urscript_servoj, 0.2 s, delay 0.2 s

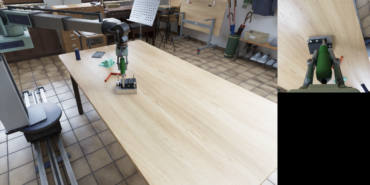R joints 56 90 252 252 0 -91 63, 579 -802 951, -1 1 -100, -87 49 1, 30. Torso joints 680. Base. Camera 128 -1711 1428, 44 71 -55, 85 -53 1
servoj([0.9856, 1.5787, 0.252, 0.252, -0.0039, -1.5899, 1.0977])
rq_move(174)
set_torso([0.680])
set_base([0.000, 0.000, 0.0000])

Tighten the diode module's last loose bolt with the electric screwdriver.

servoj([0.9853, 1.5727, 0.253, 0.253, -0.0031, -1.5883, 1.0984])
rq_move(254)
